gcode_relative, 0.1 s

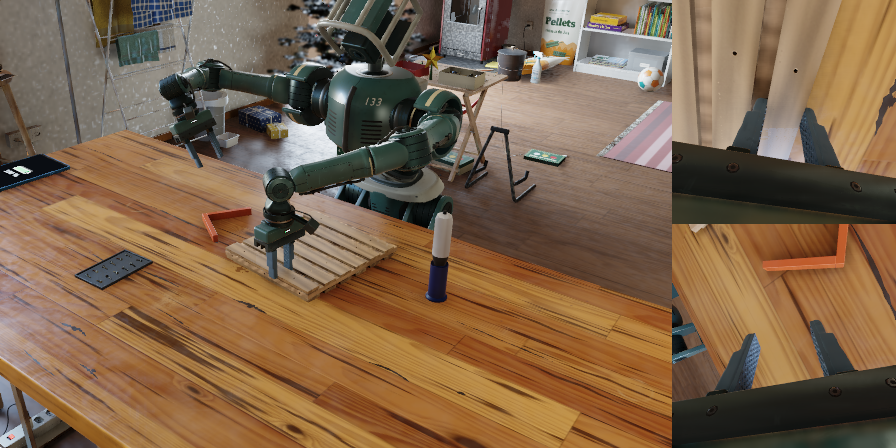R 383 -292 895, -11 45 -89, 93 -28 -25, 54. L 580 129 793, -1 0 -100, 99 -12 -1, 35. Base. Camera 1591 1013 1592, -72 -52 -45, -59 80 2

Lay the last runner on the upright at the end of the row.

T2 G91 G1 X-0.3 Y0.4 Z0.0 A0.0 B0.0 C0.0 S25.3
